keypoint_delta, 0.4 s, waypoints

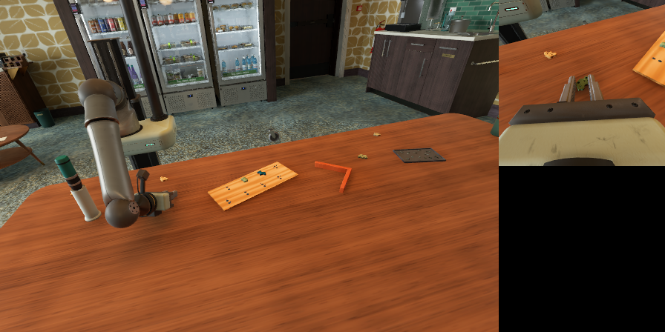R -310 500 660, 18 45 88, 98 -5 -18, 24. Base. Camera 522, -4 53 85, 100 8 0

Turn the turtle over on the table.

R501456507507541474486504503 B500500500
